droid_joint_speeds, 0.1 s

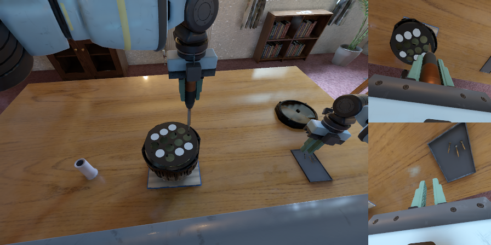R joints 48 71 -38 85 84 -88 25, 403 -521 107, -11 15 -98, -34 -94 -11, 16. L joints 129 -3 -103 69 115 -85 68, 490 -69 346, 1 0 -100, 0 -100 0, 31. Torso joints 473. Base. Camera 145 -10 630, 65 -8 -75, -12 -99 0

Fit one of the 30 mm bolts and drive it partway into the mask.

[-0.16, 0.06, -0.05, -0.30, -0.29, 0.43, -0.85, 0.86, 0.00, 0.00, 0.00, 0.00, 0.00, 0.00, 0.00, 0.99, 0.000, 0.000, 0.000, 0.00]
